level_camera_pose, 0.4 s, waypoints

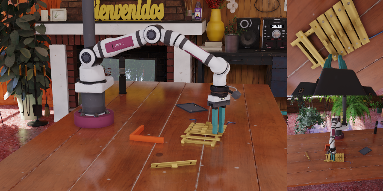R 276 484 1474, 0 100 0, 83 1 55, 20. Camera 514, 0 23 97, 100 1 0
R569621618500600500583501555020

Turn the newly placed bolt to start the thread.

R569622618500600499583501555020
